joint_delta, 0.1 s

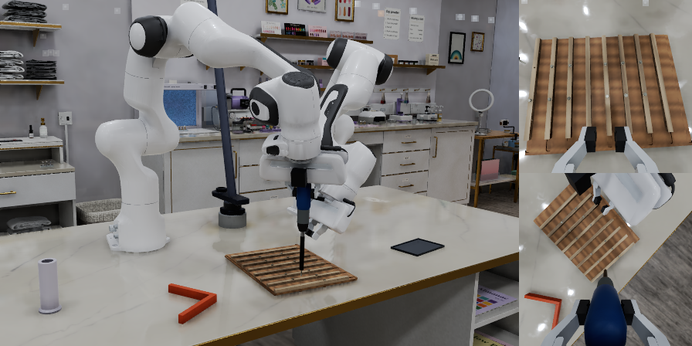R joints 5 16 10 110 17 64 -124, 605 -159 248, -23 26 -94, 76 65 0, 34. L joints -2 31 42 130 50 17 66, 475 -24 94, -11 -58 -81, -98 18 0, 20. Camera 1574 -923 509, -82 54 -17, 55 84 1

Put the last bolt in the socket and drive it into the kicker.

R501509500501497491499466 L499501502501503495498500
